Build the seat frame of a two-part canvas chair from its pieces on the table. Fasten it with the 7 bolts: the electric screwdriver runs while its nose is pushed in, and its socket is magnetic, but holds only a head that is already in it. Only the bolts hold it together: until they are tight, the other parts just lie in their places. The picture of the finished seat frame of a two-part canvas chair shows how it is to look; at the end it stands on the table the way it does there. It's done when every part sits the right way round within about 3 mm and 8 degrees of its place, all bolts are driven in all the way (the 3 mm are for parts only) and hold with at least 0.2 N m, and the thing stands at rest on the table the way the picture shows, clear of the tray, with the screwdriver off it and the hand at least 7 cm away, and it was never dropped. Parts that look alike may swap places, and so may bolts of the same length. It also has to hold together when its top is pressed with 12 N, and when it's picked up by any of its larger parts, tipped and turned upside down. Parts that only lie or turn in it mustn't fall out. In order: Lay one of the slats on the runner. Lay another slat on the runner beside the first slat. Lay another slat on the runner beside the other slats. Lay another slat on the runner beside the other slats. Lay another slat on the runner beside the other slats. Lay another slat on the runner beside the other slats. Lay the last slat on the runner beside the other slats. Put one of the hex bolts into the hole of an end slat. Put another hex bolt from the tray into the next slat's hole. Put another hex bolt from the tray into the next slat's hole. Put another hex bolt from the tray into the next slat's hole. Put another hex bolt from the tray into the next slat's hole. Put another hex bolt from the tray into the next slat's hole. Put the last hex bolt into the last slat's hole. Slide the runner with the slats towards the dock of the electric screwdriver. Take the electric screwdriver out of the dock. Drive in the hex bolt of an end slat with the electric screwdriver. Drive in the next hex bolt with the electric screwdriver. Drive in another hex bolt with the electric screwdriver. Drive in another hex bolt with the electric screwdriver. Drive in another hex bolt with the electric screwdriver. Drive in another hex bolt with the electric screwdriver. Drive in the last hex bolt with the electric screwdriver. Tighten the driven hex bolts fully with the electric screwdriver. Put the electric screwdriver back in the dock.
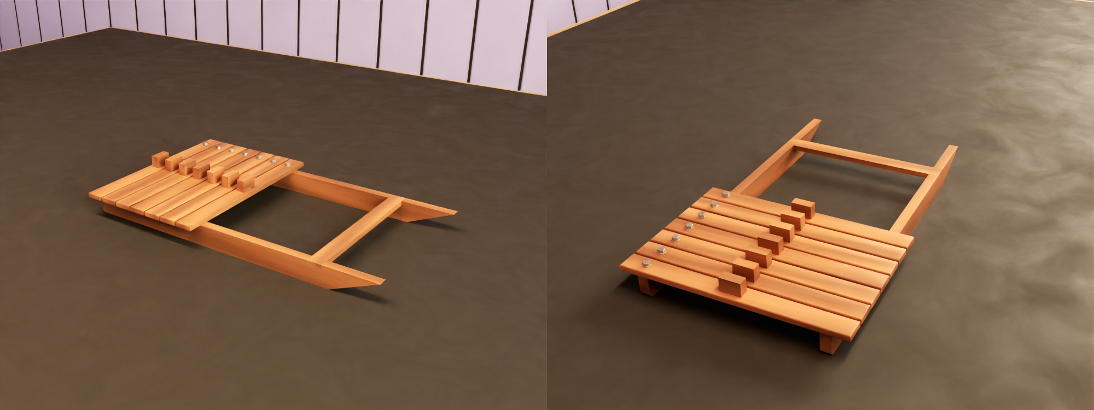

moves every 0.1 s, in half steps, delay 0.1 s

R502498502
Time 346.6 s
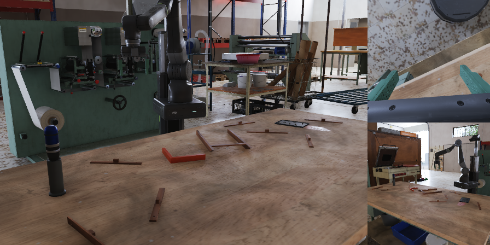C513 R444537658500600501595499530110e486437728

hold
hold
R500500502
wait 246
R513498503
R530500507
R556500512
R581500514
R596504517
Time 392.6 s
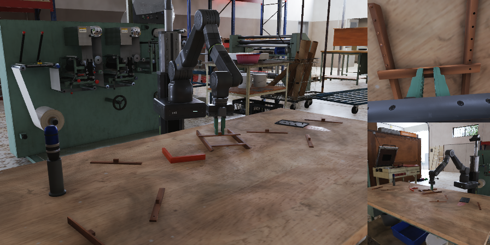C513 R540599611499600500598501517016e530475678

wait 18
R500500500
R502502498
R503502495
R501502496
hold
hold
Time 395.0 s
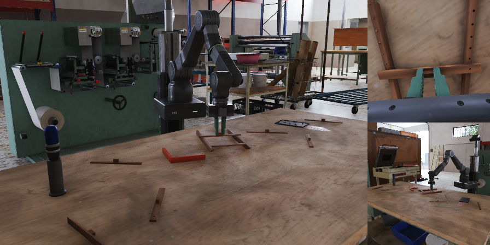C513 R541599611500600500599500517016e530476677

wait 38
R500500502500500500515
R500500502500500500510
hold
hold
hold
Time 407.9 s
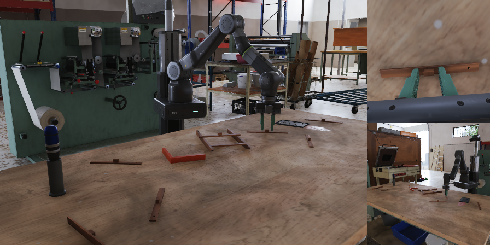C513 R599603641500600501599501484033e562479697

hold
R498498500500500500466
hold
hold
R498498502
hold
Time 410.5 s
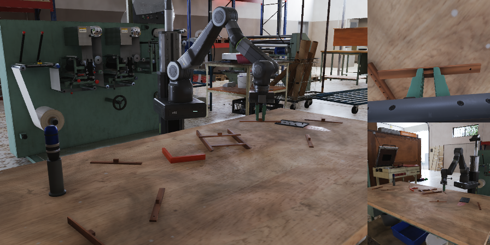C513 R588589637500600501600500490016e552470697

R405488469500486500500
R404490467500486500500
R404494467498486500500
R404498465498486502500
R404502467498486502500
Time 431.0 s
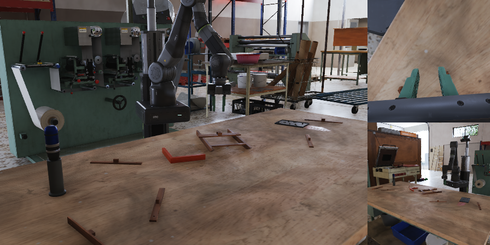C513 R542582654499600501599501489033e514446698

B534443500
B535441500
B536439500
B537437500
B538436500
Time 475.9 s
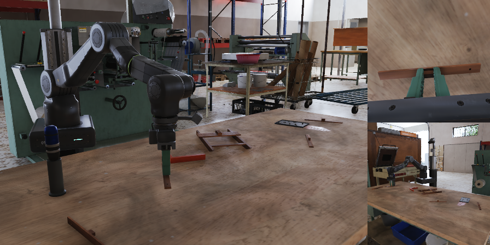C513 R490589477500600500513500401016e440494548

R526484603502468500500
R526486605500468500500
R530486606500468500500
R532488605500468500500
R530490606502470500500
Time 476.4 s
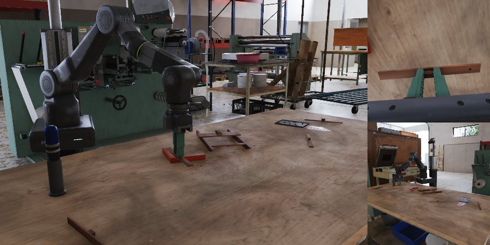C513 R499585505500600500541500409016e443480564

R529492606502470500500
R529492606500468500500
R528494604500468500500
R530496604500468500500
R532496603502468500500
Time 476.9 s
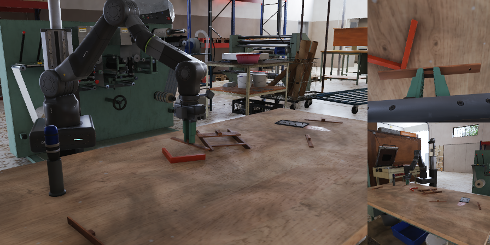C513 R508583533500600500566500425016e445473580

R530496604502468500500
R530496604500470500500
R532498603500470500500
R532498603500468500500
R530498606502468500500
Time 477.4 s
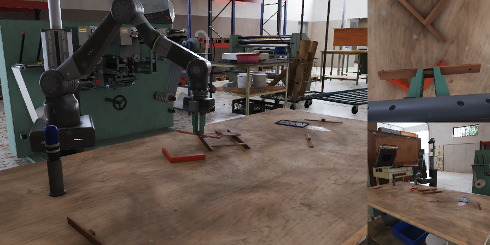C513 R517583561500600500585500447016e448470595

R530500606502468500500
R532502603500468500500
R532504602500468500500
R530504602500468500500
R530504602502470500500
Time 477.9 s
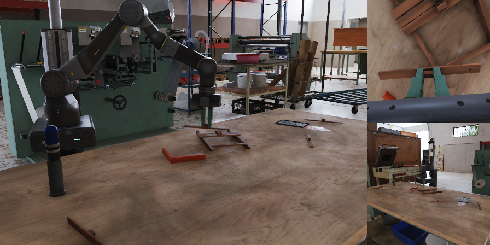C513 R526584589499600500597501475016e452472610

R530506604502470500500
R530510604502468500500
R530514602500468500500
R525518589500472498500
R520524571500478498500
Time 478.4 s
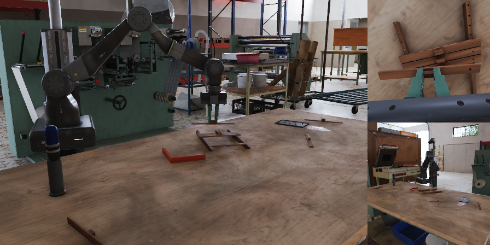C513 R534586617499600500600501504016e456478624

R515524548502486500500
R508524525502492500500
R500518508
R498510502
R498504500
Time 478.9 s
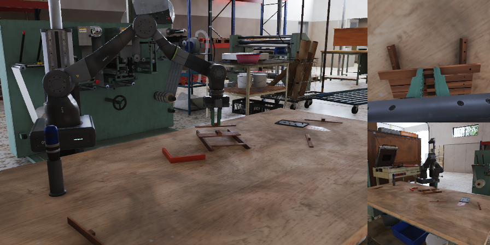C513 R538593628499600500599501516016e459484631

hold
hold
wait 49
R499502496
R499512486
R499520480
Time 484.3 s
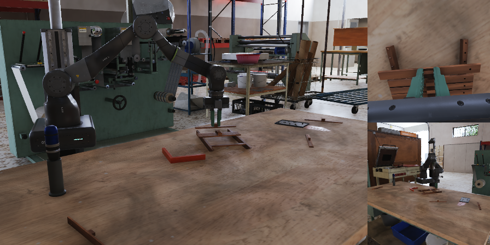C513 R538594628499600500599501516016e460484631

R500522482
R501518487
R501512494
R500506498
hold
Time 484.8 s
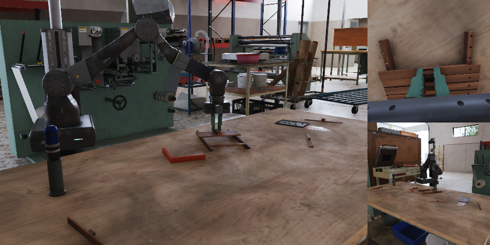C513 R538599624499600501599501516016e462487629

hold
hold
hold
hold
hold
hold
hold
hold
hold
hold
hold
hold
hold
hold
hold
hold
hold
hold
hold
hold
hold
hold
hold
hold
hold
hold
hold
R498502500
hold
R498502500500498500500
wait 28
R498500500
hold
R498500502
hold
hold
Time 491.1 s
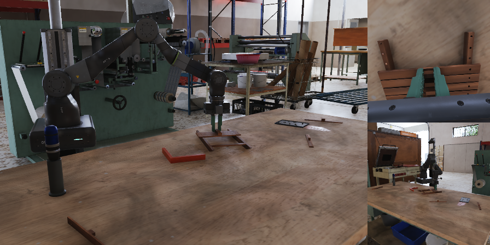C513 R538599625500600500599500516016e462487629

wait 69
R498500500500500500515
R498500500500500500510
hold
hold
hold
hold
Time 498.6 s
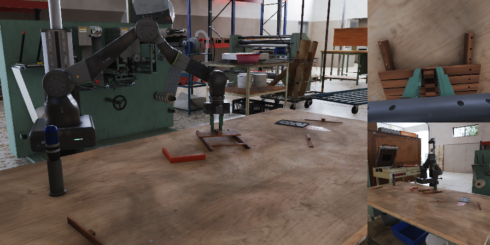C513 R538599625499600500599500517026e462487629

R498496498
R500490498
R499478496
R496464491500502500500
R489454478500504500500
R481452451500510500500
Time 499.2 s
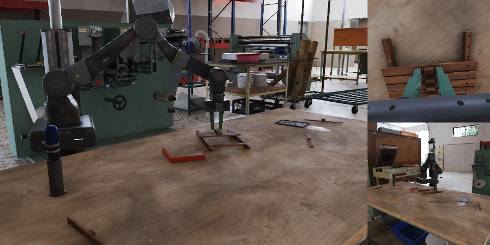C513 R538595624499600500599501516026e460485629

R474456424500514500500
R470468404500516500500
R467480399500516500507
R464486397500518500500
R464488397500518500500
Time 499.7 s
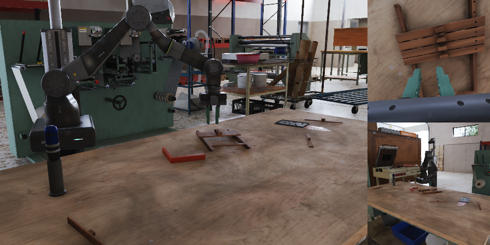C513 R532585604500600501600500504026e455475618

R464490397500518500500
R464490397498516500500
R466490395498516500500
R466492395500518500500
R464492395500518500500
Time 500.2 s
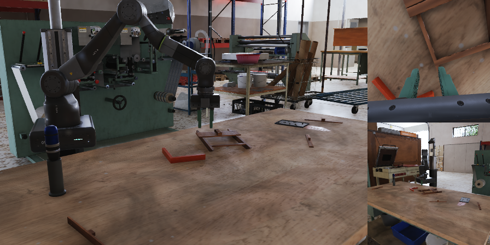C513 R522583576500600501599500488033e450471603

R462492398498518500500
R462492398498518500500
R462492398500518500500
R462494398500518500500
R463496400500518500500
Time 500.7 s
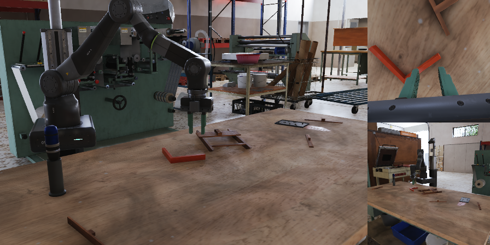C513 R513581548500600501596500471033e446470588

R465500401498516500500
R465500401498516500500
R463500400500518500500
R462500398500518500500
R463502400500518500500
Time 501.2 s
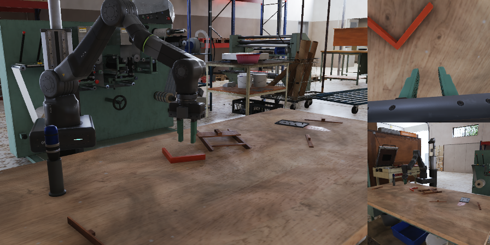C513 R504581521500600501590501456033e443474573

R465502399498518500500
R467504399498518500500
R468504398498516500500
R468506398500516500500
R469508400500518498500
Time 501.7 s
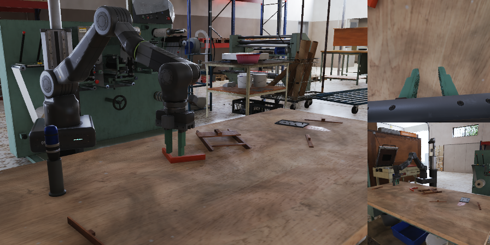C513 R495583493499600501581501442033e440483557

R467510401500518498500
R468510405498516500500
R472510416498514500500
R477506436500512500500
R482502457500508500500
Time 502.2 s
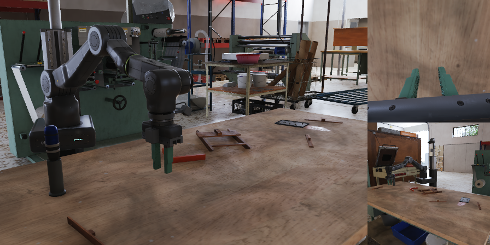C513 R487586468500600501572501430033e438500542

R488500474
R493498487498502500500
R494498493
hold
hold
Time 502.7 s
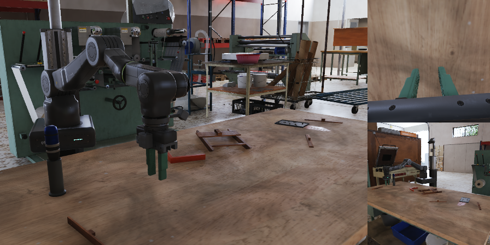C513 R484586460499600501569501427033e437507538

R498498500
hold
hold
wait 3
B501499500
B504493500
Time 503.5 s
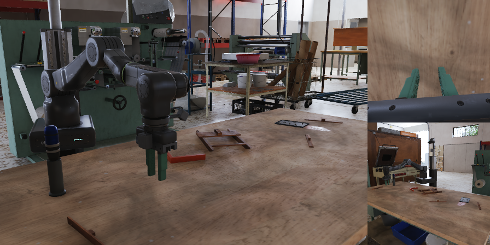C513 R484586460499600501569501427033e437507538

B510482500
B517470500
B523459499
B528452499
B530448499
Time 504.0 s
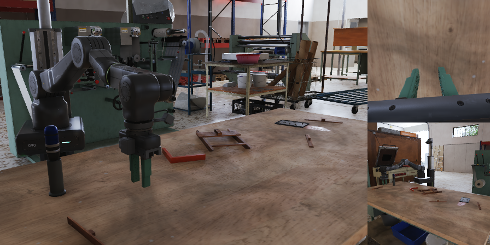C513 R473586448499600501569501427033e428507528

B531446499
B530448499
B527452499
B523460499
B517469500
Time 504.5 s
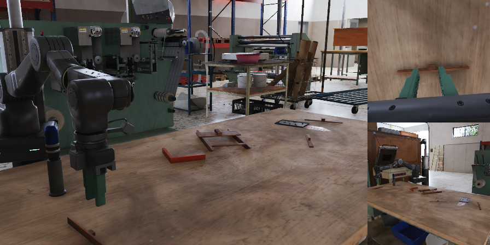C513 R451586424499600501568501427033e406507504

B511481500
hold
hold
hold
hold
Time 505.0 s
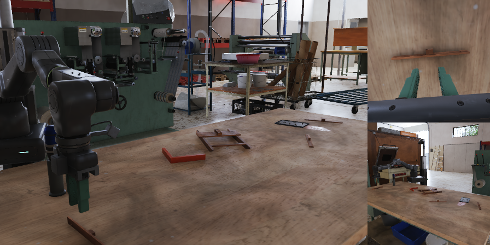C513 R446586419499600501568501427033e399507497

hold
hold
hold
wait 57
R503508505
R511522512
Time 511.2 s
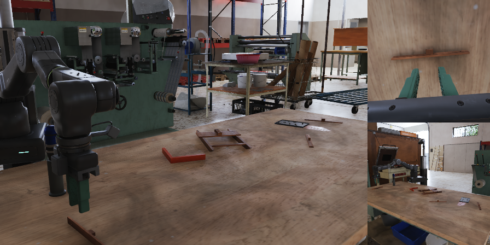C513 R446586419499600501568501427033e399507497

R520540516
R523550519
R521552518500500498500
R513546513
R501534504
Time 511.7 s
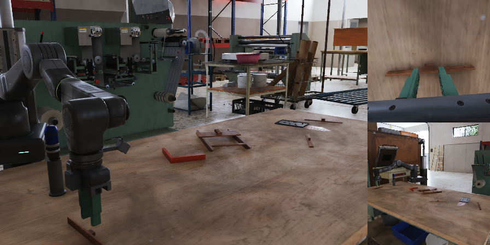C513 R451597422500600501568501427033e403512498

R494520499
R490506494
R490498494
R490496494
R490494494
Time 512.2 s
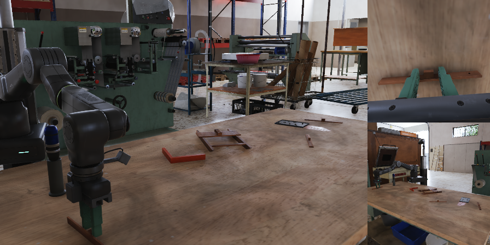C513 R451603422500600501568500427033e403515497

R493496495
hold
hold
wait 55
R496498501
R488500494
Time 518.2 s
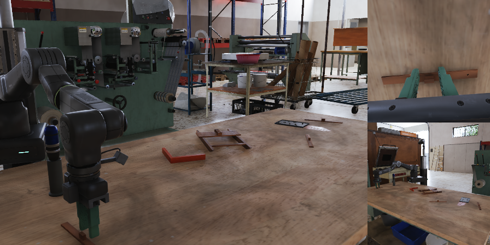C513 R450602421500600501568500427033e402515496

R483502489
R483502489
R488502494
R493502497
R496504499
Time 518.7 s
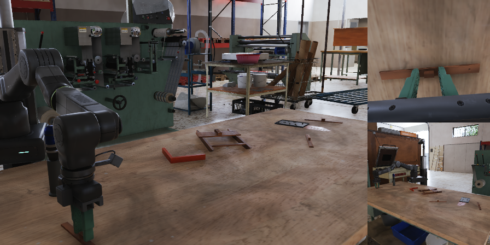C513 R447603419500600501568500427033e401516495

hold
hold
R498496500500500500466
hold
hold
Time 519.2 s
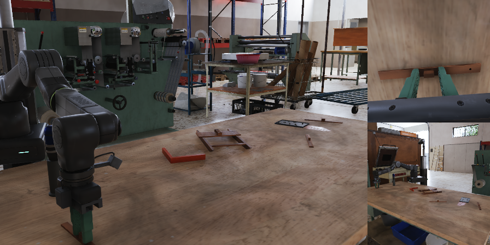C513 R447604418500600501568500427033e401517495

hold
hold
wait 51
R497494503
R497484503
R497470503
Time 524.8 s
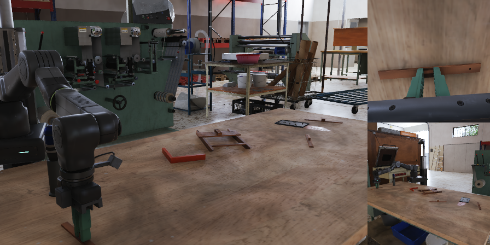C513 R447604418500600501568501427016e401516495

R498454500
R498440500
R496436501
R495440503
R496454501
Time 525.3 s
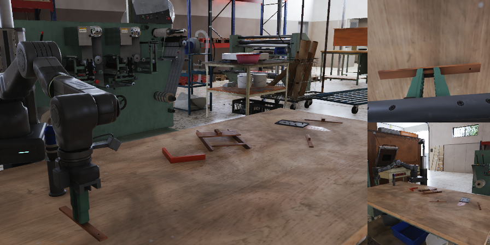C513 R447591418500600501568500427016e400510496

R498472500
R498488500
hold
hold
hold
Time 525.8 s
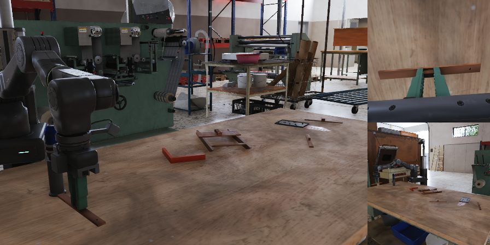C513 R446585418500600501568501427016e399507497

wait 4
B499502500
B497506500
B495511500
B493516500
B491521500
B489525500
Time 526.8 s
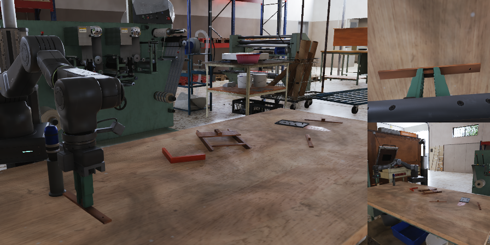C513 R450585421500600501568501427016e402507500

B486529500
B484533500
B483537500
B482541500
B480545500
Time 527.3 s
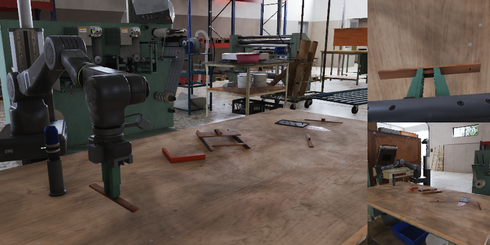C513 R463585433500600501568500427016e416507512

B478548500
B476551500
B475554501
B474557501
B473560500
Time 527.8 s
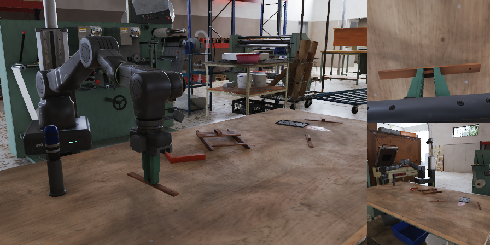C513 R485585453500600501568501427016e437507531

B472562500
B471564500
B470565500
B469567500
B469568500
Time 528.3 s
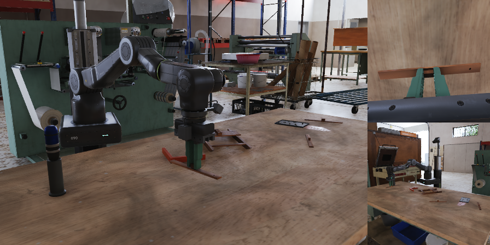C513 R512585477500600501568501427016e465507556

B469569500
B469569500
B468569500
B468569501
B468569501
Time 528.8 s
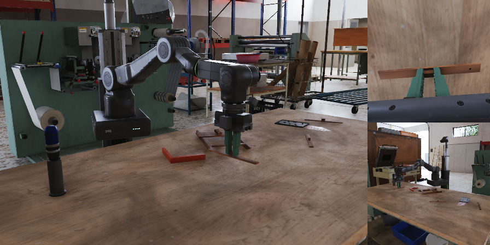C513 R542585505500600501568501427016e495507583

B469568500
B470567500
B471565500
B471563500
B472561500
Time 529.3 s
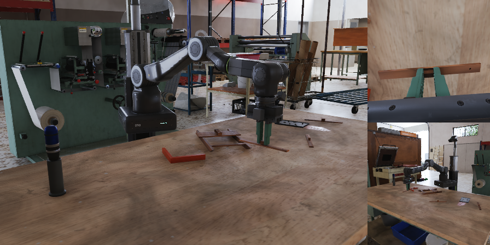C513 R572585532500600501568501427016e524507610

B473559500
B474557500
B475554500
B477551500
B478548500
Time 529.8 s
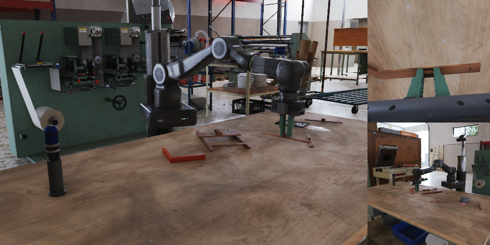C513 R597585555500600501568501427016e550507633

B480544500
B481540501
B483536501
B485532500
B488528500
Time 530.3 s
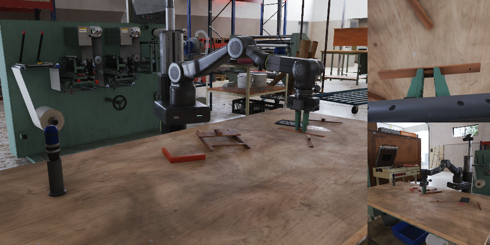C513 R616585572500600501569501427016e569507650

B489524500
B491520500
B493515500
B496510500
B498506500
